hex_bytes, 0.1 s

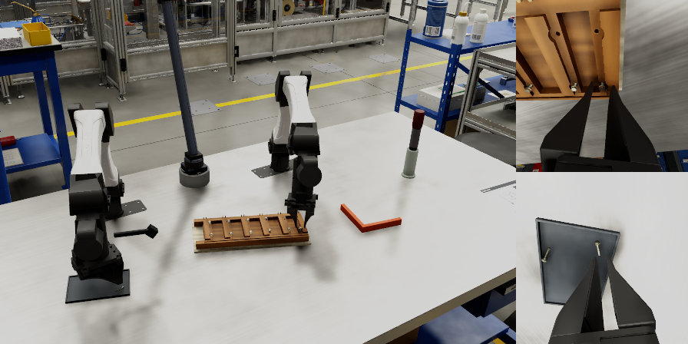R -310 830 989, 0 100 0, 57 0 -82, 11. L 139 828 1234, -2 97 -25, 99 -1 -13, 20. Camera 873, 1 48 88, 100 -2 0

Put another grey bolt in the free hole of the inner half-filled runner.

7F07F78068048037E6D9180C8008067FF804808B79
